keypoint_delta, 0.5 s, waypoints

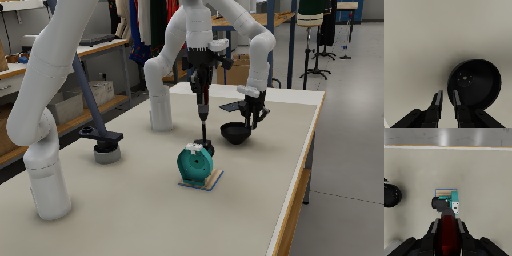R 14 303 951, 0 100 1, -40 1 -92, 30. L 202 505 1199, -11 99 9, -76 -14 64, 20. Camera 605, -2 39 92, 100 6 0

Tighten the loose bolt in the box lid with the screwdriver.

R506479506487500472512499527 L500500500
